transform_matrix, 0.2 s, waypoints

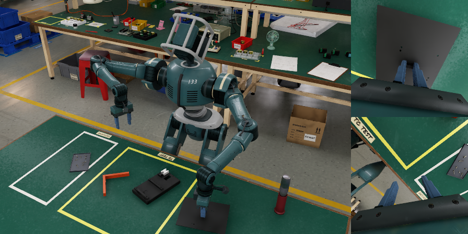R 320 -250 172, 0 0 -100, 91 -42 0, 60. L 577 352 57, 0 0 -100, 97 25 0, 18. Base. Camera 1550 766 1202, -74 -42 -53, -49 87 -1
right matrix: 0.421 0.907 -0.004 0.320 0.907 -0.421 0.002 -0.250 0.000 -0.005 -1.000 0.172; gripper: 0.060
left matrix: -0.249 0.969 -0.001 0.577 0.969 0.249 -0.003 0.352 -0.003 -0.002 -1.000 0.057; gripper: 0.018
base: 0.000 0.000 0.000

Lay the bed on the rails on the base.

right matrix: 0.421 0.907 0.000 0.320 0.907 -0.420 0.013 -0.250 0.012 -0.005 -1.000 0.172
left matrix: -0.258 0.966 -0.003 0.577 0.966 0.258 0.001 0.351 0.002 -0.003 -1.000 0.063; gripper: 0.000
